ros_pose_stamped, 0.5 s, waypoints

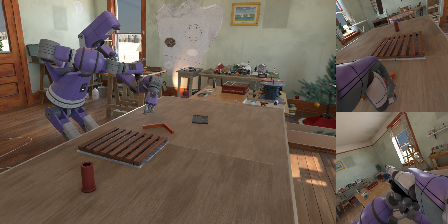R 522 -31 1057, -28 85 -44, 88 42 24, 0, tips 67 95 79, 21 34 77, 5 30 65, -11 29 63. L 587 -79 817, -21 -19 -96, -56 83 -4, 0, tips 18 -40 106, 19 -52 108, 6 -45 63, -10 -43 56. Base. Camera 1265 -1203 1237, -41 86 -29, 90 43 2
right_pose: {position: {x: 0.5219, y: -0.0315, z: 1.0574}, orientation: {x: -0.401, y: -0.749, z: -0.363, w: 0.383}}
right_gripper: {position: 0.0000}
right_thumb: {thumb_x: 0.0666, thumb_y: 0.0949, thumb_z: 0.0793}
right_index: {index_x: 0.0209, index_y: 0.0344, index_z: 0.0774}
right_middle: {middle_x: 0.0051, middle_y: 0.0296, middle_z: 0.0653}
right_ring: {ring_x: -0.0109, ring_y: 0.0294, ring_z: 0.0629}
left_pose: {position: {x: 0.5874, y: -0.0793, z: 0.8172}, orientation: {x: 0.289, y: -0.947, z: 0.062, w: 0.129}}
left_gripper: {position: 0.0000}
left_thumb: {thumb_x: 0.0178, thumb_y: -0.0398, thumb_z: 0.1061}
left_index: {index_x: 0.0192, index_y: -0.0519, index_z: 0.1081}
left_middle: {middle_x: 0.0065, middle_y: -0.0454, middle_z: 0.0627}
left_ring: {ring_x: -0.0103, ring_y: -0.0429, ring_z: 0.0558}
base: {forward: 0.0000, left: 0.0000, turn_left: 0.000}

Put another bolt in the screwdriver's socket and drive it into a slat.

right_pose: {position: {x: 0.5220, y: -0.0317, z: 1.0579}, orientation: {x: -0.401, y: -0.750, z: -0.362, w: 0.381}}
right_thumb: {thumb_x: 0.0637, thumb_y: 0.0960, thumb_z: 0.0793}
right_index: {index_x: 0.0211, index_y: 0.0343, index_z: 0.0732}
right_middle: {middle_x: 0.0050, middle_y: 0.0318, middle_z: 0.0624}
right_ring: {ring_x: -0.0109, ring_y: 0.0308, ring_z: 0.0616}
left_pose: {position: {x: 0.5892, y: -0.0581, z: 0.8540}, orientation: {x: 0.334, y: -0.888, z: 0.136, w: 0.286}}
left_thumb: {thumb_x: 0.0198, thumb_y: -0.0554, thumb_z: 0.0960}
left_index: {index_x: 0.0221, index_y: -0.0368, index_z: 0.0970}
left_middle: {middle_x: 0.0065, middle_y: -0.0455, middle_z: 0.0628}
left_ring: {ring_x: -0.0103, ring_y: -0.0425, ring_z: 0.0561}
